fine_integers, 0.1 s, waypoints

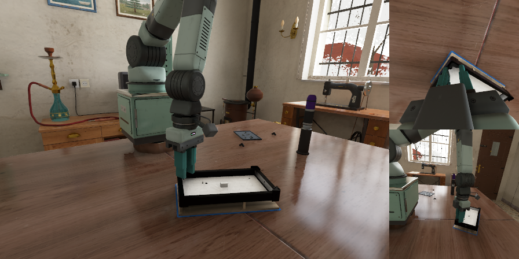R 366 -70 57, 0 1 -100, -32 95 1, 25. Camera 793 -322 307, -81 53 -27, 54 84 2
36616,-6965,5727,-5150,30982,107,2532

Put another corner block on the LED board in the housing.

36617,-6955,5759,-5293,31007,-2,3232
